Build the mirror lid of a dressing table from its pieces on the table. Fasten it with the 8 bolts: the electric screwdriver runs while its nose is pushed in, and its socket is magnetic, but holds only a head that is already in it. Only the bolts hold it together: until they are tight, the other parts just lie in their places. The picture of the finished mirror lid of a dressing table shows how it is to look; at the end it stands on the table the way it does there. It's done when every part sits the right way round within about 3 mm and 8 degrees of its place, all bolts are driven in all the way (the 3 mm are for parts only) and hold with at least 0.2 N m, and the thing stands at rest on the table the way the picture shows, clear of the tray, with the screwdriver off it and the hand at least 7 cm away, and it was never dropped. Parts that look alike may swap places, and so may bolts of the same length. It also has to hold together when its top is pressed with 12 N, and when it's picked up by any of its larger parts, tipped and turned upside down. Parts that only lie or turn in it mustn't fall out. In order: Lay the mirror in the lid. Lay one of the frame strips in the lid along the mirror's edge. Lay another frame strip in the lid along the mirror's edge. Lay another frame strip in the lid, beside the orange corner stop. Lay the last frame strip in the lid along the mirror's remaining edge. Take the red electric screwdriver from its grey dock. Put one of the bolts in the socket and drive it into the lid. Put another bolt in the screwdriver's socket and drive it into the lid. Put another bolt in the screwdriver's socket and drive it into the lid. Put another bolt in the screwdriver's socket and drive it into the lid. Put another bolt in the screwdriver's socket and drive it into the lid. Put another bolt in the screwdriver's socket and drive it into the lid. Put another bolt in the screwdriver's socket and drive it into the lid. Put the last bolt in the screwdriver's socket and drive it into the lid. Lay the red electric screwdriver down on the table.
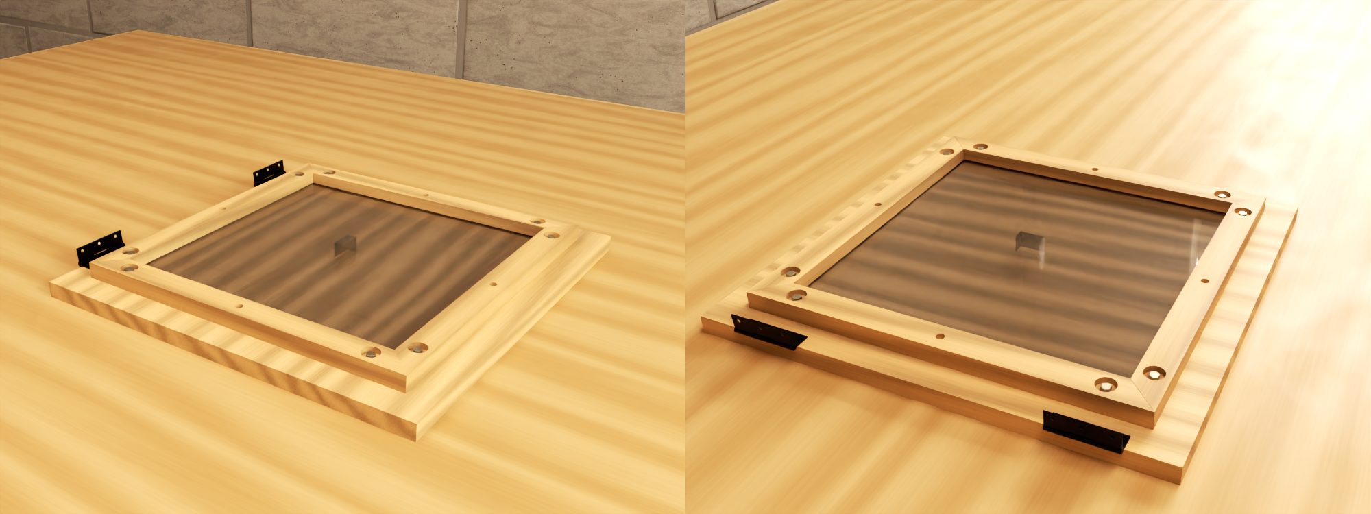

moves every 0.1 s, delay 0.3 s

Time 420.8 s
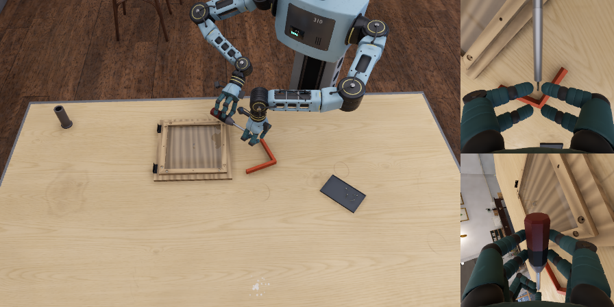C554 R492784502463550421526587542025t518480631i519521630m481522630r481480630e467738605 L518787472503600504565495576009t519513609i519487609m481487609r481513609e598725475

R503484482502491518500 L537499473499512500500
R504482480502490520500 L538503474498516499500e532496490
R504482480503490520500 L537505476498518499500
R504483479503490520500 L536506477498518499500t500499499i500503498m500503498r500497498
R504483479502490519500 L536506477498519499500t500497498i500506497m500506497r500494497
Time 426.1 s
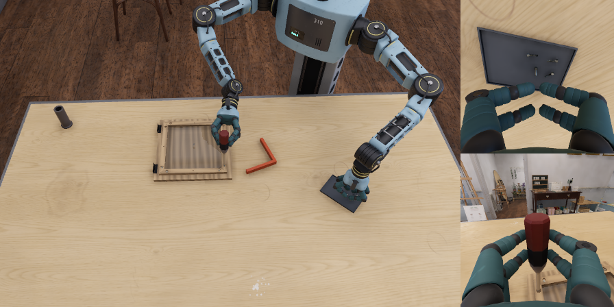C554 R490768455487522403401494512025t518480631i519521630m481521630r481480631e470721571 L603800421497599485586495450005t519510609i519489609m481490609r481510609e661722476

R500510502
R500507501
R500505501
hold
hold
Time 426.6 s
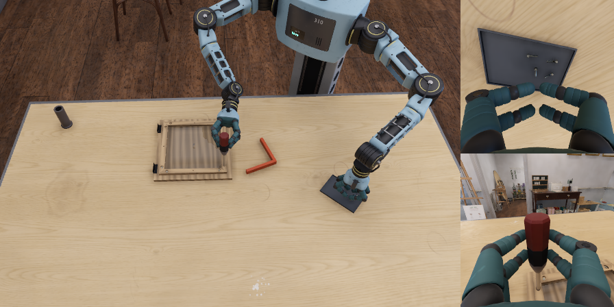C554 R490771455487521403401493512025t518480631i519521630m481521630r481480631e470723570 L603800421497599485586495450005t519510609i519489609m481490609r481510609e661722476

hold
hold
hold
hold
hold
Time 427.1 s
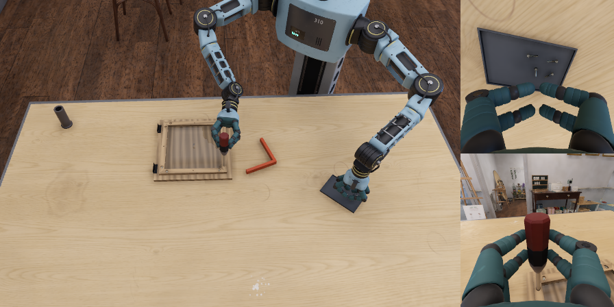C554 R490771455487521403401493512025t519480631i519521630m481521630r481480631e471723570 L603800421497599485586495450005t519510609i519489609m481490609r481510609e661722476

Re500508503
hold
hold
hold
hold
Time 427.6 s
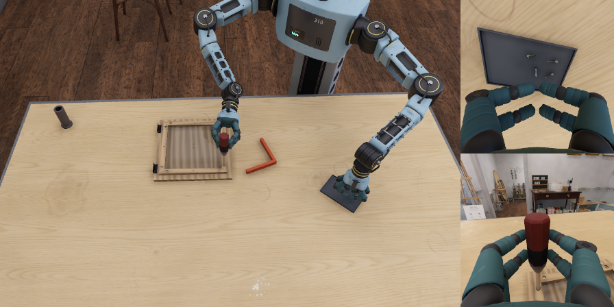C554 R490771455487521403401493512025t519480631i519521630m481521630r481480631e471724570 L603800421497599485586495450005t519510609i519489609m481490609r481510609e661722476

hold
R500504502
hold
R500505501
hold
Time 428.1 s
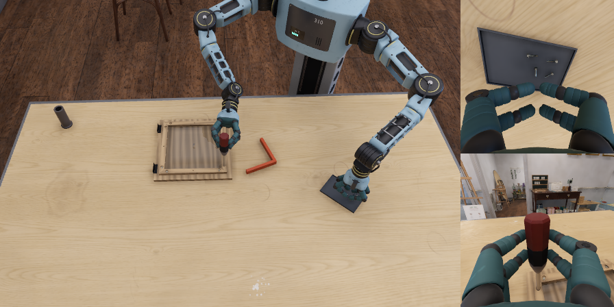C554 R490771455487521403401493512025t519480631i519521630m481521630r481480631e470725571 L603800421497599485586495450005t519510609i519489609m481490609r481510609e661722476

hold
hold
hold
R500505502
hold
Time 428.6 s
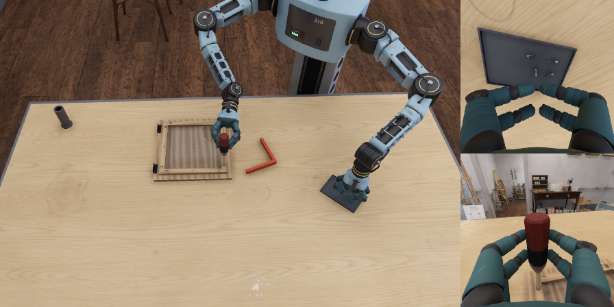C554 R490771455487521403401493512025t519480631i519521630m481521630r481480631e471725571 L603800421497599485586495450005t519510609i519489609m481490609r481510609e661722476

hold
hold
Ri499462478
hold
Rr499537478
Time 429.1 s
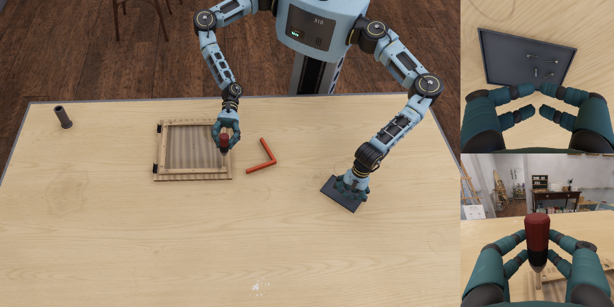C554 R490772455487521403401493512025t519480631i519521630m481521630r481480631e471725571 L603800421497599485586495450005t519510609i519489609m481490609r481510609e661722476

R500505501i499462478r499537478
Ri499462478m499461477r499537478
Ri499462478m499461477r499537478
Ri499462478m499461477r499537478
Ri499462478m499461477r499537478
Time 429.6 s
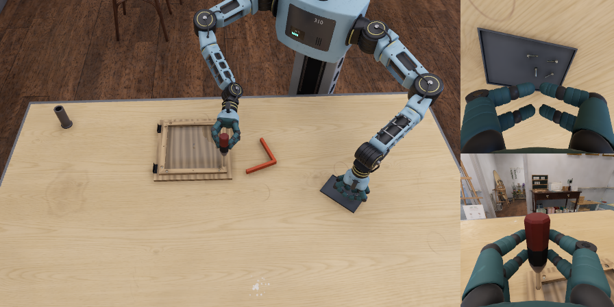C554 R490772455487521403401493512025t519480631i519521630m481521630r481480630e471725571 L603800421497599485586495450005t519510609i519489609m481490609r481510609e661722476

Ri499462478m499461477r499537478
Ri499462478m499461477r499537478
Ri499462478m499461477r499537478
Ri499462478m499461477r499537478
Ri499462478m499461477r499537479
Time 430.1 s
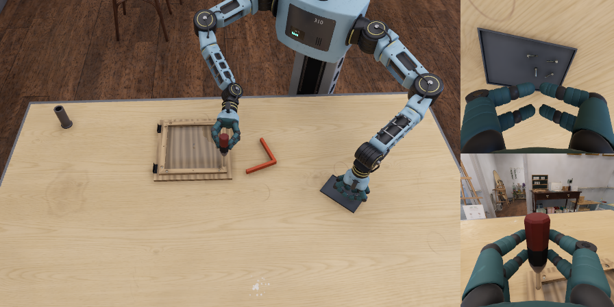C554 R490772455487521403401493512025t519480631i519521630m481521630r481480630e471726571 L603800421497599485586495450005t519510609i519489609m481490609r481510609e661722476

R500505501500500500500i499460476m499460476r499535480
Ri499460477r499536480
Ri499461477m499460476r499536479
Ri499461477m499460476r499536479
Ri499461477m499460476r499536479
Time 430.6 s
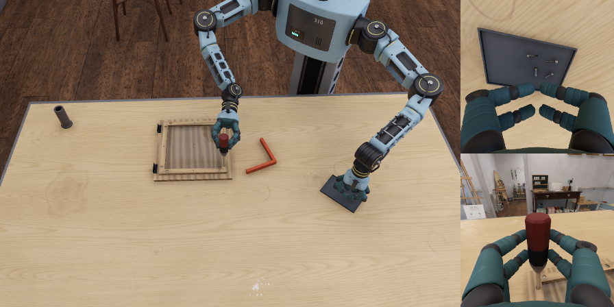C554 R490772455487521403401493511025t518480631i519522631m481522631r481481630e471726571 L603800421497599485586495450005t519510609i519489609m481490609r481510609e661722476

Rt500525489i499461477m499460476r499536479
Ri499461477m499460476r499536479
Ri499461477r499536480
Ri499461477r499536480
Ri499461477r499536480
Rm499460476r499536479
Rm499460476r499536479
Rm499460476r499536479
Rm499460476r499536479
Rm499460476r499536479
Rm499460476r499536479
Rm499460476r499536479
Rm499460476 L499506501500501500500
Rm499460476 L498516501
Rm499460476 L497522500500502500500
Rm499460476 L497522500e491505497
Rm499460476 L498518500
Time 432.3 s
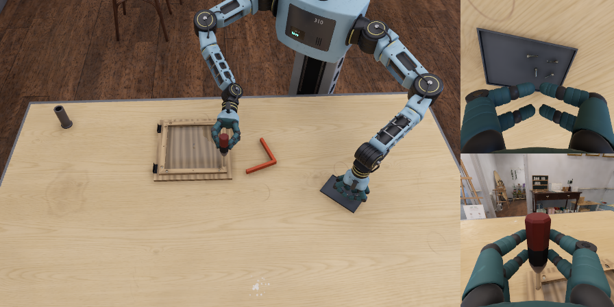C554 R490772455487520403401493512025t519480631i519522631m481522631r481480630e471726571 L603801421497599485586495449005t519510609i519489609m481490609r481510609e661722476

Rm499460476 L499514501500501501500
Ri499460476m499460476 L499511501
Ri499460476m499460476 L499509501
Ri499461476m499460476 L499506501
Ri499461476m499460476 L499504501
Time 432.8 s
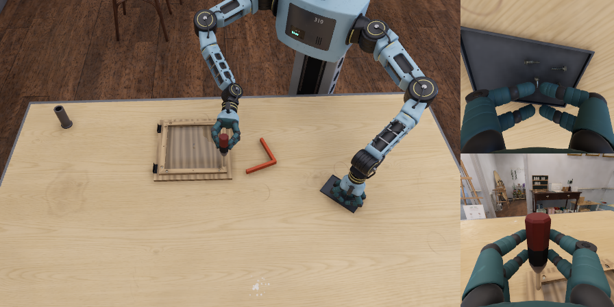C554 R490772455487520403401493512025t519480631i519522631m481522631r481480630e471726571 L602809421496599486585496448005t519510609i519489609m481490609r481510609e657724475

R500505501i499461477r499536480 Li500500501
Ri499461477m499460476r499536480
Ri499461477r499536480 Lt500501502i500499502
Rm499461476r499536479
Rm499461476r499536479
Ri499461477r499536480 Lt500502502
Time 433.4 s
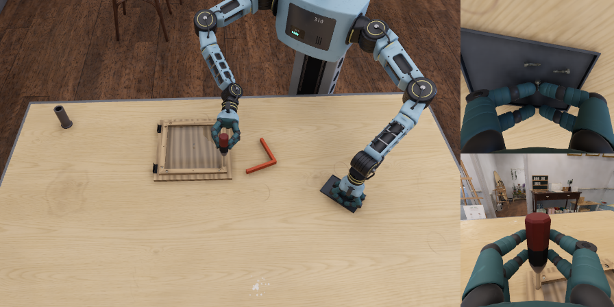C554 R490772455487520403401493512025t519480631i519522631m481522630r481480630e471726571 L602811421496599486585496447003t519510608i519490608m481490609r481510609e657725475

Ri499461477r499536480 Lt500502503i500499503
Ri499461477r499536480 Li500498503
Ri499461477r499537480
Ri499461477r499537480 Lt500501503i500499503m500501500r500499500
Rm499461476r499537479 Lt500496501i500504501m500505500r500495500
Rm499461476r499537479
Rm499461476r499537479 L501504501501500499500t500495500i500505500m500505500r500495500
R501506501m499461476r499537479 L502502501505500497500t500499500i500502500m500502499r500498499
Rm499461476r499537479 L504502502508500495500t500499499i500502498m500503497r500497497
R501505501m499461476r499537479 L505503502509500494500i500502498
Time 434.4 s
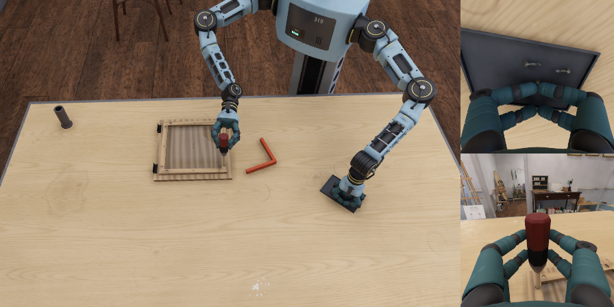C554 R490772456487520403401493512025t519480631i519522630m481522630r481480630e471726571 L602811421496599486585496447000t519507608i519493608m481493609r481507609e657725475

Rm499461476r499537479 L504503502507500495500t500500499i500501499m500501499r500499499
Rm499461476r499537479 L502502501504500497500t500500501i500500501m500500501r500500501
Rm499461476r499537479 Lt500503501i500497501m500497501r500503501
Rm499461476r499537479 Lt500504501i500495501m500496501r500504501
Rm499461476r499537479 Lr500504501
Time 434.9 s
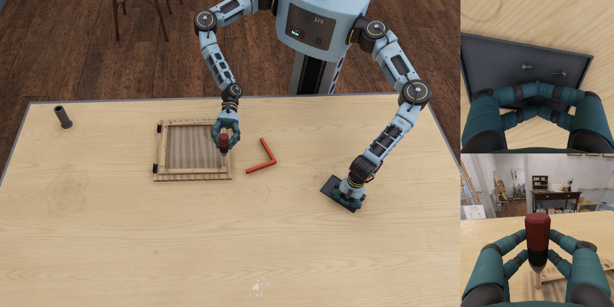C554 R490772455487520403401493512025t519480631i519522630m481522630r481480630e471726571 L603811422502600496585496447000t518505607i519495607m481494608r481506608e652726473

Rm499461476r499537479 Li500498500m500497501
Rm499461476r499537479 Lt500502500m500497501r500503501
Rm499461476r499537479 Lt500502501m500497502r500503502
R500506501m499461476r499537479 Lm500497502r500503502
Rm499461476r499537479 L500503500i500500501m500499502r500501502
Rm499461476r499537479 Lt500496501i500504501m500504501r500496501
Rm499461476r499537479
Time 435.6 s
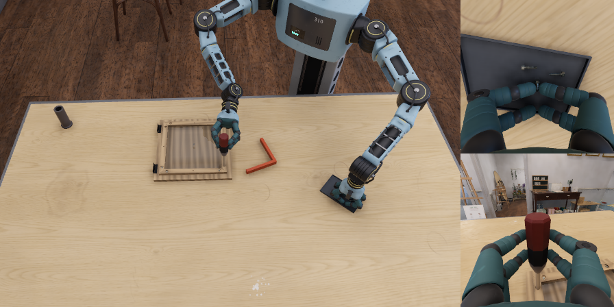C554 R490772455487520403401493512025t519480631i519522630m481522630r481480630e471726571 L604811422503600497585496447003t518510608i519491608m481490608r481510608e651726473

R501506500m499461476r499537479 Lt500496501i500504501m500504501r500496501
Rm499461476r499537479 Lt501500500i500501499m500501499r500499499
Rr499537479 Lt500499499i500503498m500503498r500497498
Rm499461476r499537479
Rr499537479 Lm500504498r500496498
